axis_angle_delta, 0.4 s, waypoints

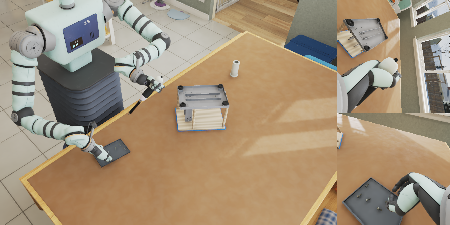R 455 -233 800, -19 52 -84, 96 -10 -28, 3, tips 15 28 90, 15 51 92, 6 37 62. L 570 -13 1096, 91 -38 17, -39 -64 66, 0, tips 31 -53 87, 16 -29 63, 4 -27 61. Base. Camera 1162 -674 1892, -44 54 -72, 77 64 1

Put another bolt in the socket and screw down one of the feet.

right position: -0.4 1.2 0.4; rotation: -0.02 -0.37 0.93 17.2; gripper: 0.3; thumb: 0.0 0.0 0.0; index: 0.0 -0.1 0.0; middle: -0.1 -0.1 0.0
left position: -0.3 6.4 5.7; rotation: 0.93 -0.29 0.22 17.1; thumb: -0.3 -1.1 -0.7; index: 0.2 -0.9 -2.2; middle: 0.1 -1.2 -1.5
base: 0.0 0.0 0.0
